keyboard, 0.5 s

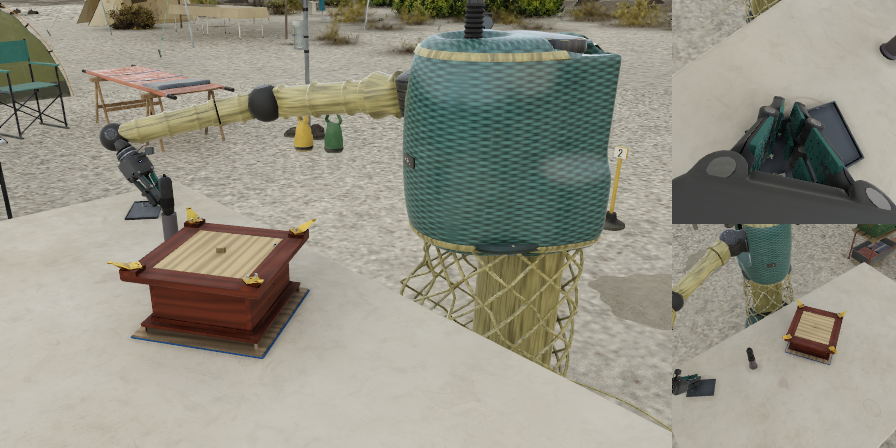R -556 628 1807, 59 74 -32, -47 -1 -88, 12. Base. Camera 661, 0 37 93, 100 1 0

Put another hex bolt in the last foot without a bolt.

> f1 x11
